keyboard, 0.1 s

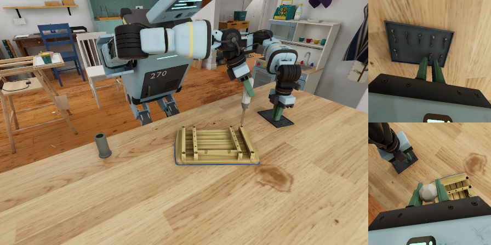R 246 302 675, 50 86 -4, -9 0 -100, 30. L 422 474 767, 0 100 0, 22 0 -98, 13. Base. Camera 506, -1 55 84, 100 1 0

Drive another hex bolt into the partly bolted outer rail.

R> f2 x30
